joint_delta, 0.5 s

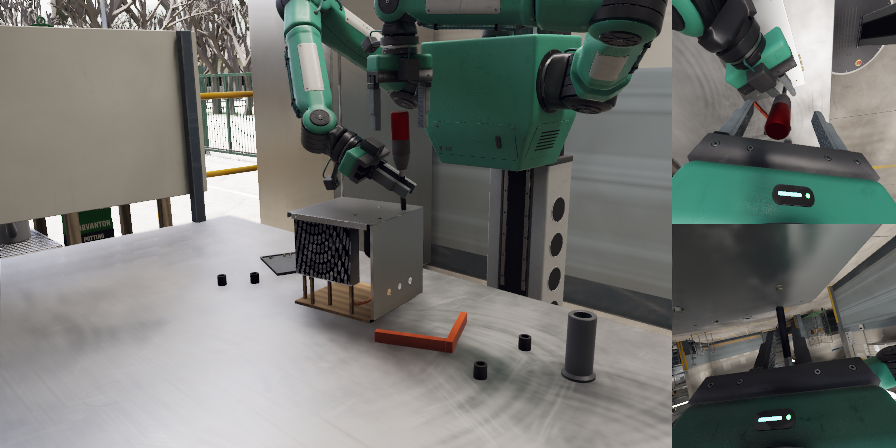R joints 120 4 -145 97 -140 -44 -122, 503 111 230, -34 79 -51, -93 -35 9, 24. L joints 109 33 -90 109 -71 94 147, 504 98 353, -1 -1 -100, -94 33 0, 86. Torso joints 616. Camera 1343 864 438, -64 -73 -24, -75 67 -3

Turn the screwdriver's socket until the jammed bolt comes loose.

R466605598626634781421500 L500500500499500500500500
